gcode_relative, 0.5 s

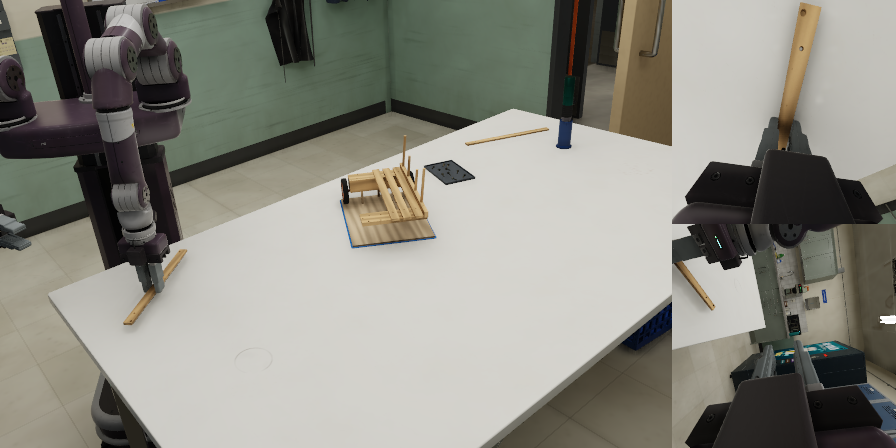R 444 -95 212, 66 75 -1, 1 0 100, 28. L 406 132 30, 1 0 -100, -32 -95 -1, 18. Base. Camera 1669 431 794, -88 9 -47, 14 99 -8

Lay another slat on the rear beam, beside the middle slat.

T2 G91 G1 X2.6 Y-2.3 Z11.6 A0.0 B0.0 C0.0 S14.5
